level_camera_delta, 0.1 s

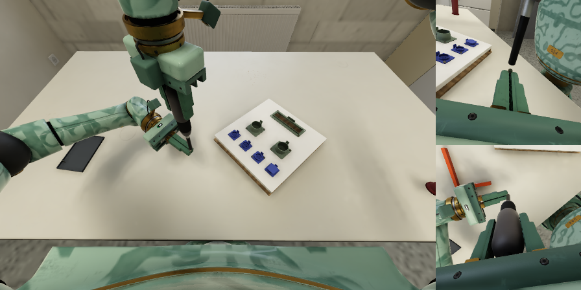R -76 226 228, 0 100 0, 82 0 -57, 34. L -88 406 235, 80 19 -56, -57 0 -82, 2. Base. Head 0 58. Camera 511, 0 85 53, 100 0 0

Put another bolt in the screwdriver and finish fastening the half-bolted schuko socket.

R498503501500500500466 L500500500500500500498 B500500500
